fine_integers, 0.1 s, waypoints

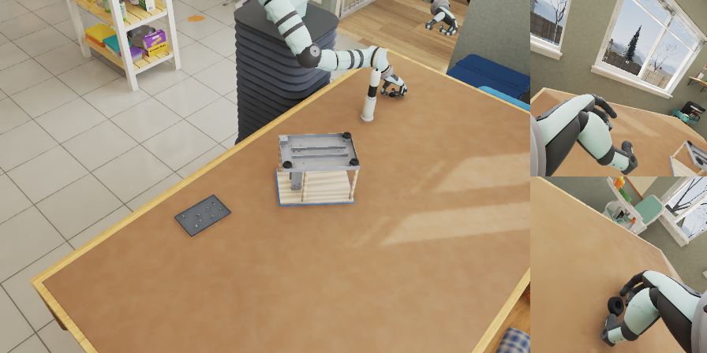R 494 47 758, 1 0 -100, 86 51 1, 23, tips 13 15 90, 13 64 91, 5 36 62. L 599 41 1079, 0 -94 -34, -100 0 0, 29, tips 13 -11 91, 13 -67 91, 5 -37 62. Base. Camera 1086 -1479 1892, -44 54 -72, 77 64 1
49444,4713,75793,15577,27253,104,2254,1344,1501,9025,1336,6397,9146,507,3634,6237,59888,4081,107874,14577,-14570,10242,2857,1277,-1077,9077,1333,-6736,9138,531,-3652,6219,0,0,0

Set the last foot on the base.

49460,4673,75627,15611,27276,-51,2335,1340,1639,9028,1244,6501,9285,508,3638,6266,59936,4076,107851,14621,-14569,10217,2834,1272,-1113,9063,1328,-6749,9139,533,-3653,6231,3,10,-3
